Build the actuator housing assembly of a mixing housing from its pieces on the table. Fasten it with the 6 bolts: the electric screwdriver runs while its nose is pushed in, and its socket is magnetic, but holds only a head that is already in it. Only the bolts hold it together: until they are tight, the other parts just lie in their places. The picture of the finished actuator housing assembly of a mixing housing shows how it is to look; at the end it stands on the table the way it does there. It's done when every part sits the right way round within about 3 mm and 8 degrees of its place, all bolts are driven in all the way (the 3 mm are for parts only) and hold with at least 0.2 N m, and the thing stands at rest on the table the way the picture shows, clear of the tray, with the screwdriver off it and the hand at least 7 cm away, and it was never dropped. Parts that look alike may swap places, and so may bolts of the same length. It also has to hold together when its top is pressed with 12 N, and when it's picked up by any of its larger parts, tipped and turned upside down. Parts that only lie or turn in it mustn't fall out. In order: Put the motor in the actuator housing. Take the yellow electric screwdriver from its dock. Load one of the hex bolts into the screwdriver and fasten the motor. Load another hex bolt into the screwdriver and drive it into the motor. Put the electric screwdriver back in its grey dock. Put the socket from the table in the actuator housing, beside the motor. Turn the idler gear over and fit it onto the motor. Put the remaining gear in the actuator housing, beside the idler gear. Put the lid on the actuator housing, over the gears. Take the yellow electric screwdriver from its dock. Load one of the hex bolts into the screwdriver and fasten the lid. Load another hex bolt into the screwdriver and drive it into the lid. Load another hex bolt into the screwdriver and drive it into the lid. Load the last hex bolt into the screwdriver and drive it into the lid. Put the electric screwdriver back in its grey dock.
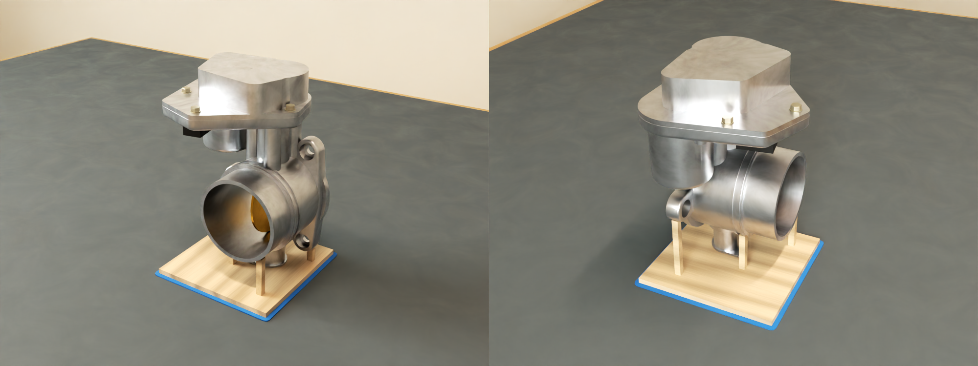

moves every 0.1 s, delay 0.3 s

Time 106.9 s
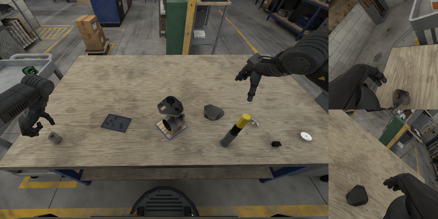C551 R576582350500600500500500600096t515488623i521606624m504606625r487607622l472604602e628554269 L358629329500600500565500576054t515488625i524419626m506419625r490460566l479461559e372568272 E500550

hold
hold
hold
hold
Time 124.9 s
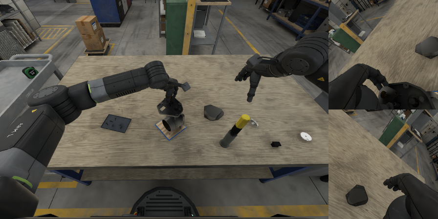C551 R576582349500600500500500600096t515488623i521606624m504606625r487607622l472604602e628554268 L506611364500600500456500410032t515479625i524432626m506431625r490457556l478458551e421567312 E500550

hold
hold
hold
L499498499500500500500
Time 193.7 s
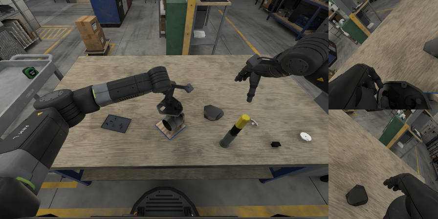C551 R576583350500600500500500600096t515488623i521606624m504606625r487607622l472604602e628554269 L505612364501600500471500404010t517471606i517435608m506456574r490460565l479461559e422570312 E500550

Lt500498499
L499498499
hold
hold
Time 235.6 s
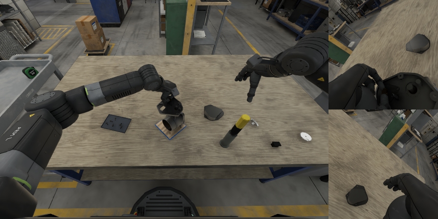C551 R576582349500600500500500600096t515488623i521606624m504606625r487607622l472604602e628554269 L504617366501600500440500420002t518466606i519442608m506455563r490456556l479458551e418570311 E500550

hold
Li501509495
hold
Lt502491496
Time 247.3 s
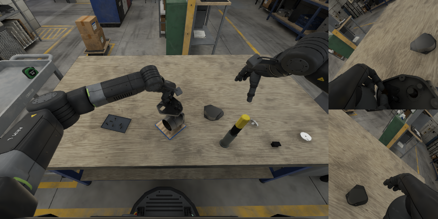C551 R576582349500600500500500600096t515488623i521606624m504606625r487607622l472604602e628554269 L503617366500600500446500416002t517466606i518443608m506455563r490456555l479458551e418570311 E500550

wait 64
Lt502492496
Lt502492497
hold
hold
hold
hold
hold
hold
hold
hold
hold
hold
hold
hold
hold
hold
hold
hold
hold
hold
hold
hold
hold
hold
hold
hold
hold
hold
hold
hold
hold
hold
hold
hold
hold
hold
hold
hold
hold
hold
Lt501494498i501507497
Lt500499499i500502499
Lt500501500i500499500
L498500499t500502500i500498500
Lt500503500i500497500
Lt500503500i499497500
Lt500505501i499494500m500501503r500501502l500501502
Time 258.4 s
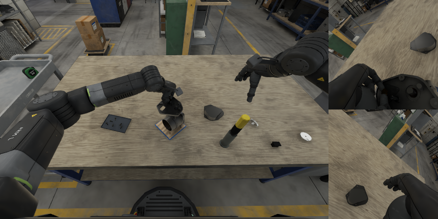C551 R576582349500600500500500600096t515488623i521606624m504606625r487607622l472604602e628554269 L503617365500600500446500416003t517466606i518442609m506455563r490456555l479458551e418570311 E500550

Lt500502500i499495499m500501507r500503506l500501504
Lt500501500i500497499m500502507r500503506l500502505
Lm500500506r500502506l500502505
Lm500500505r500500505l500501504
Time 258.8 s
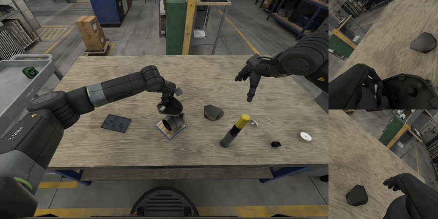C551 R576582350500600500500500600096t515488623i521606624m504606625r487607622l472604602e628554269 L503617366500600500446500416010t517471606i518436608m506456566r490458558l479459553e418570311 E500550

hold
Lr500500502
Ll500500501
hold
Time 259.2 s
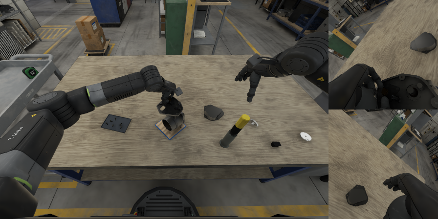C551 R576582350500600500500500600096t515488623i521606624m504606625r487607622l472604602e628554269 L503617366500600500446500416010t517471606i518435608m506457574r490459565l479461559e418570311 E500550

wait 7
L500499499500503499500
L500498499500505499500
L499498499501506500500
L499498498501506500500
L499498498500507500500
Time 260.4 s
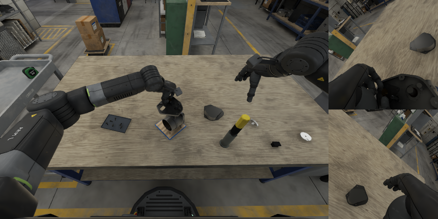C551 R576582350500600500500500600096t515488623i521606624m504606625r487607622l472604602e628554269 L503617366501600500445500417010t517471606i518435608m506457574r490460566l479461560e418570311 E500550

L500498499500507500500
L499498500500506500500
L500499499500504500500
hold
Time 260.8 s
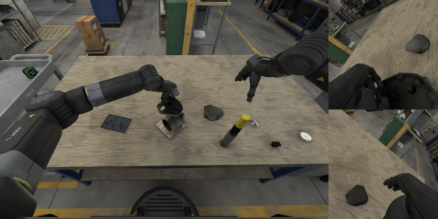C551 R576582350500600500500500600096t515488623i521606624m504606625r487607622l472604602e628554269 L504617365500600500437500422010t517471606i518435608m506457574r490460566l479461560e417570311 E500550

L499499498500501500500
hold
L499498499
hold
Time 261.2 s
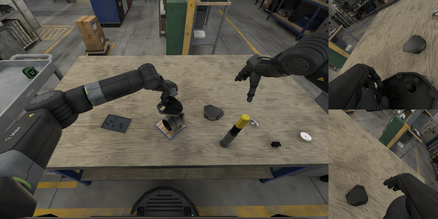C551 R576582350500600500500500600096t515488623i521606624m504606625r487607622l472604602e628554269 L504617365500600500434500425010t517471606i518435608m506457574r490460566l479461560e417570311 E500550

hold
L499499499
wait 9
L499500499
L499502499
L499504499
L499504499
L499503499
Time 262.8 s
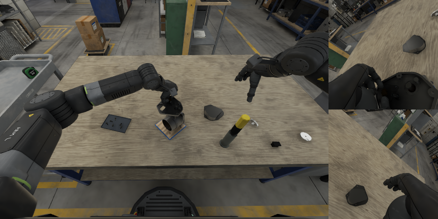C551 R576582350500600500500500600096t515488623i521606624m504606625r487607622l472604602e628554269 L504617365500600500434500425010t517471606i518435608m506457574r490460566l479461560e417570311 E500550

L499499499
hold
hold
L499499499
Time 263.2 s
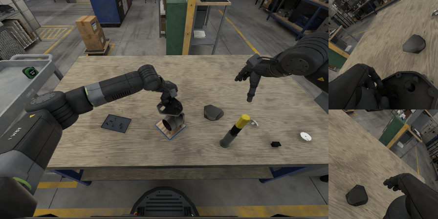C551 R576582350500600500500500600096t515488623i521606624m504606625r487607622l472604602e628554269 L504618366501600500434501425009t517471606i518436607m506457574r490460566l479461560e417570311 E500550

Li499500501
hold
hold
hold
hold
hold
hold
hold
hold
hold
hold
hold
Li500499500
hold
hold
L499499499
hold
hold
hold
hold
hold
hold
hold
Li499500500
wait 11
Li500501500
hold
hold
hold
hold
hold
hold
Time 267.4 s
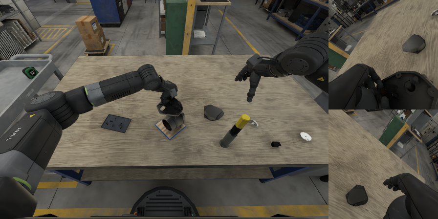C551 R576582350500600500500500600096t515488623i521606624m504606625r487607622l472604602e628554269 L504617365500600500434500425010t517471606i518436608m506457574r490460566l479461560e417570311 E500550

Li499499500
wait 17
Li500501500
hold
hold
hold
hold
hold
Li500499500
hold
hold
hold
hold
hold
hold
hold
Li499500500
hold
hold
hold
hold
hold
hold
hold
hold
hold
hold
Li499500501
hold
hold
hold
hold
hold
Li500500499
hold
hold
hold
hold
hold
hold
hold
hold
hold
hold
hold
hold
hold
hold
hold
hold
Lt500499500
Lt500497499i500503499m500500499r500500499l500500499
L500499499t501494498i501505498m500500497r500500497l500500497
Lt501493498i501506498m500500497l501500497
Li501505498m500500497r500500497
Lt500495498m500500497r500500497l501499498
Li500504499m500500497l500500498
Lt501495498m500500497r500500497l500500498
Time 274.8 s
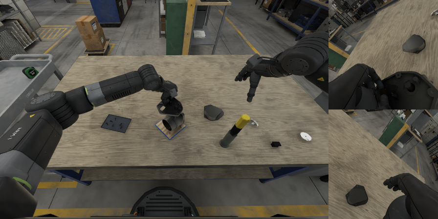C551 R576582350500600500500500600096t515488623i521606624m504606625r487607622l472604602e628554269 L504618365500600500434500425003t518467605i518440606m507457571r490460563l479461557e417570311 E500550

Lt501494498i501505499m500500497l500500498
L500500498m500500497r500499497l500500498
Li501505498m500500497l500499498
Lm500499498r500499498
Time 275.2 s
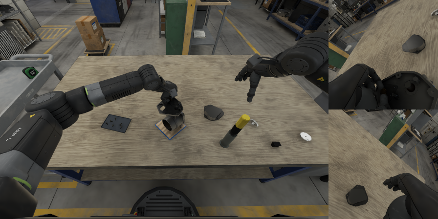C551 R576582350500600500500500600096t515488623i521606624m504606625r487607622l472604602e628554269 L504617365500600500434500425002t518466605i518440606m507457567r490460560l479461554e417570311 E500550

L499500499l500499499
Li501505498m500499499r499499499
Ll500499499
Lr500499499
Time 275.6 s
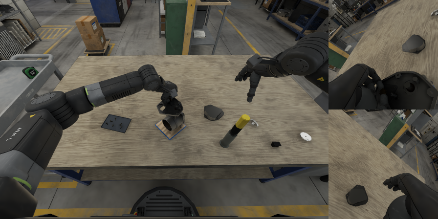C551 R576582350500600500500500600096t515488623i521606624m504606625r487607622l472604602e628554269 L504618365500600500434500425003t518466605i519441607m507455563r490458556l479458551e418570311 E500550

Lr500499499l500499499
hold
hold
hold
hold
hold
hold
hold
hold
hold
hold
hold
hold
hold
hold
hold
hold
hold
hold
hold
hold
hold
Lt502494498
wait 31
L499500499500498500500
L499500499500496500500
L499500499500494500500
L499500499500494500500
L499499499500495500500
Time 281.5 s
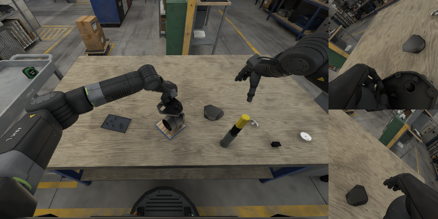C551 R576582350500600500500500600096t515488623i521606624m504606625r487607622l472604602e628554269 L504618365501600500434500425003t518466606i519441607m507455563r490457556l478458551e417570311 E500550

hold
hold
hold
hold
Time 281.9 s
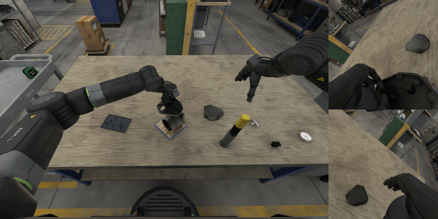C551 R576582350500600500500500600096t515488623i521606624m504606625r487607622l472604602e628554269 L504618365501600500440500420003t518466606i519441607m507455563r490457556l478458551e418571311 E500550

hold
hold
hold
hold
hold
hold
hold
hold
hold
hold
hold
hold
hold
hold
hold
hold
hold
hold
Li501506497
hold
Lt500494498
hold
hold
hold
hold
Lt502494498
hold
hold
hold
hold
hold
hold
hold
hold
hold
hold
hold
hold
hold
hold
hold
hold
hold
hold
hold
Lt501494497
hold
hold
hold
hold
hold
hold
hold
hold
hold
hold
hold
hold
Lt501494498
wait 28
Li500505498
hold
hold
hold
hold
hold
hold
hold
hold
hold
hold
hold
hold
hold
hold
hold
hold
hold
hold
hold
hold
L499499499500498500500
L499499499500497500500
L499499499501496500500
L500499499501496500500
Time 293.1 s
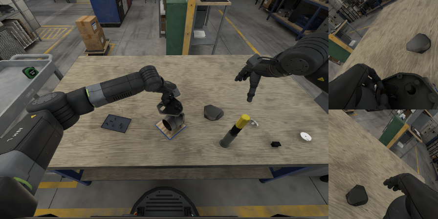C551 R576582350500600500500500600096t515488623i521606624m504606625r487607622l472604602e628554269 L504618365500600500440500420002t518466606i518441607m507455563r490457556l478458551e418571311 E500550

L500499499500497500500
hold
hold
hold
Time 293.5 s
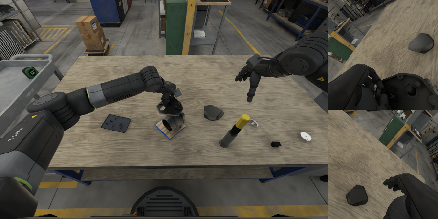C551 R576582350500600500500500600096t515488623i521606624m504606625r487607622l472604602e628554269 L504618365501600500445501417002t518465606i518441607m507455563r490457556l478458551e418571311 E500550

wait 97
Li501506497
hold
hold
hold
hold
hold
hold
hold
hold
hold
hold
L499499499t501493497
Li501507497
L498498498t501492496
Li501508496
L499497499
L499498499500498500500
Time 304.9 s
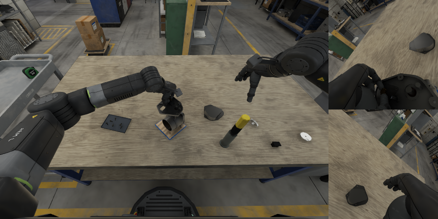C551 R576582350500600500500500600096t515488623i521606624m504606625r487607622l472604602e628554269 L504617365501600500445500416002t518465606i518441607m507455563r490457556l478458551e418571311 E500550

L499498499501496500500t501492497
hold
hold
hold
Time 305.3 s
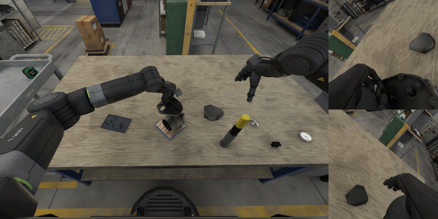C551 R576582349500600500500500600096t515488623i521606624m504606625r487607622l472604602e628554269 L503617365500600500446500416002t518465606i518441607m507455563r490457556l478458551e418571310 E500550

hold
hold
hold
hold
hold
hold
hold
L499499499
Lt502493497
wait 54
Li502508495
hold
hold
hold
hold
hold
hold
hold
hold
hold
hold
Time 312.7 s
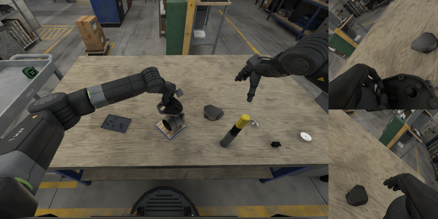C551 R576582349500600500500500600096t515488623i521606624m504606625r487607622l472604602e628554269 L503617365500600501448501415002t518465606i519441607m507455563r490457556l479458550e418571310 E500550

hold
hold
hold
hold
hold
hold
hold
Li501508496
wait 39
L500498499
L500497499500499500500
L500497499500496500500t502493497
L500497499500494499500
L500497499500495499500
hold
L499497499
hold
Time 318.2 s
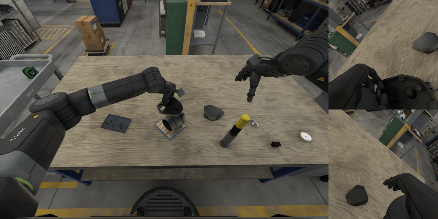C551 R576582349500600500500500600096t515488623i521606624m504606625r487607622l472604602e628554268 L504617365501600500453500412002t519465606i519441607m507455563r490457556l479458550e419572311 E500550

L499499499
hold
L499500499
hold
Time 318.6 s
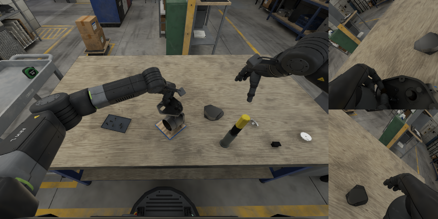C551 R576582349500600500500500600096t515488623i521606624m504606625r487607622l472604602e628554268 L504617365501600500454500411002t519465606i519441608m507455563r490457556l479458550e419572311 E500550

hold
hold
hold
hold
hold
hold
hold
hold
hold
hold
hold
hold
hold
Lt500493497
hold
Li501508495
hold
hold
hold
hold
hold
hold
hold
hold
hold
hold
hold
hold
hold
hold
hold
hold
hold
hold
hold
Lt501492497
hold
Li501507496
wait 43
Lt501492496
hold
hold
hold
hold
hold
hold
hold
hold
hold
hold
hold
hold
hold
hold
hold
hold
hold
hold
hold
hold
hold
hold
hold
hold
hold
hold
hold
Lt501495498i501505498
Lt500499500i500501500
Lt500501500i500499500
Lt500501500i500499500
Lt500502501i500498500
L499499499
Lt500501500i500499499
Lm500501502r500501502l500501502
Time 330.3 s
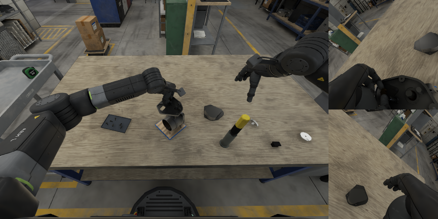C551 R576582350500600500500500600096t515488623i521606624m504606625r487607622l472604602e628554269 L504617365501600500454501411006t518468607i518438607m507455563r490457556l479458550e419572311 E500550

Lt500501499i500499500m500501506r500501505l500502505
Lm500502507r500503506l500503505
Li500499501m500501507r500502506l500502505
Lm500500505r500501505l500501504
Lm500499504
Ll500500502
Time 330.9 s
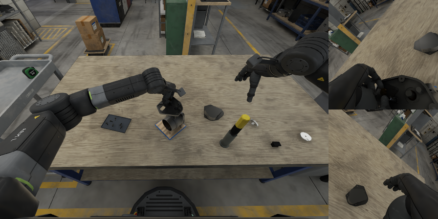C551 R576582350500600500500500600096t515488623i521606624m504606625r487607622l472604602e628554269 L504617365501600500454501411006t518469606i518437607m507457570r490460562l479461556e419572311 E500550

Lr500500501
hold
hold
Lt500502500i499498500
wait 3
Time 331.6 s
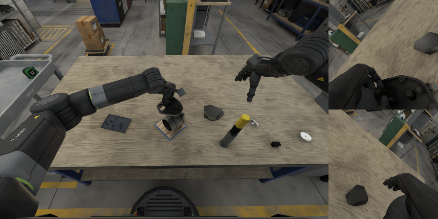C551 R576582350500600500500500600096t515488623i521606624m504606625r487607622l472604602e628554269 L504617365501600500454501411008t518470606i518436607m507456574r490460566l479461560e419572311 E500550

L499496499
L499490499
L498482499
L498474499
L498472499
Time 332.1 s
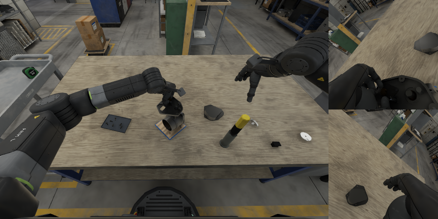C551 R576582350500600500500500600096t515488623i521606624m504606625r487607622l472604602e628554269 L504617365501600500454500411010t518471606i517435608m507456574r490460566l479461560e419572311 E500550

L499475499e500484505
L499482500
L499490500
hold
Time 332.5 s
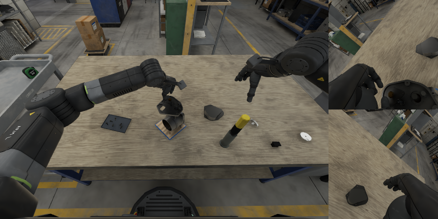C551 R576582350500600500500500600096t515488623i521606624m504606625r487607622l472604602e628554269 L503607365501600500454501411010t518471606i517435608m507456574r490460566l479461560e419567312 E500550

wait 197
Rt503501501i500499500
Rt528519502i500493500m500497499r500498500
Rt553550492i501482495m500491496r500491499l500494502
Rt552578472i502480484m501485492r500480493l499481502
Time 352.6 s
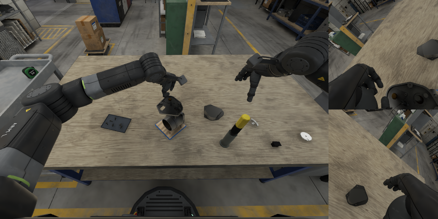C551 R576582349500600500500500600096t515488623i521606624m504606625r487607622l472604602e628554269 L503605365501600500454501411010t518471606i517435608m507456574r490460566l479461560e419565313 E500550

Rt521584458i502484482m501483488r499477486l498469494
Ri501494488r499484486l497473486
Rt489527483i500500495m500495495l498487488
Rt492511493i500501498l498497494
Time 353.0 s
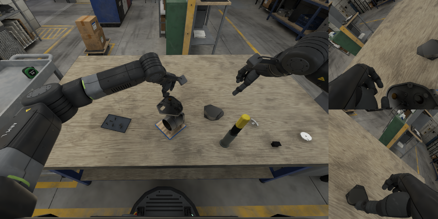C551 R576582349500600500500500600040t570536615i522586618m504596621r488594620l472595605e628554269 L503605365501600500454501411010t518471606i517435608m507456574r490460566l479461560e419565313 E500550

Rt495505497
Rt497503498
Rt499501499
hold
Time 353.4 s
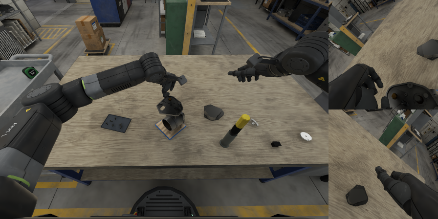C551 R576582349500600500500500600000t567593582i523580605m505584612r487578606l469569592e628554269 L503605365501600500454501411010t518471606i517435608m507456574r490460566l479461560e419565313 E500550

R498499499500500501500
R495500498499501503500
R491502497498501506500
R486504496497502510500
R481505495496503514500
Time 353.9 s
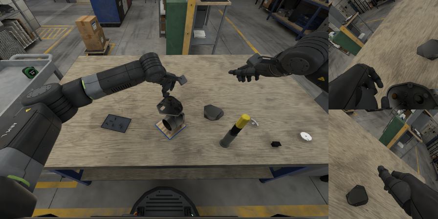C551 R575582349499600500500500600000t564596580i523580605m505584611r487578606l468569591e628554269 L503605365501600500454501411010t518471606i517435608m507456574r490460566l479461560e419565313 E500550

R476506493494504518500
R472506492492506521500e500502500
R469505491489507525500
R466502491487509528500
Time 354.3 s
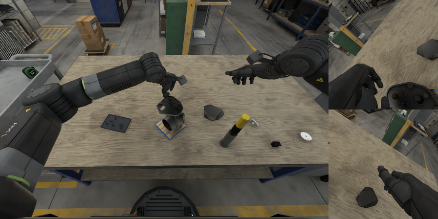C551 R570584348485599496503505600000t564596580i523580605m505584611r487578606l468569591e628555269 L503605365501600500454501411010t518471606i517435608m507456574r490460566l479461560e419565313 E500550

R463499490485511532500
R462496490482514535500e500505498
R463491491479516537500
R465486494475518539500
